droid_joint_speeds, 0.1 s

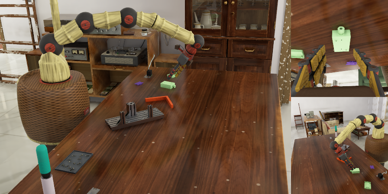R joints -23 61 15 42 22 90 36, 628 372 82, -55 18 -81, -31 -95 0, 68. Torso joints 178. Base. Camera 1055 -1627 809, -27 88 -39, 96 27 -4

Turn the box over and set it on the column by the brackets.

[-0.01, 0.00, 0.04, 0.03, 0.01, -0.07, -0.01, 0.48, 0.000, 0.000, 0.000, 0.00]
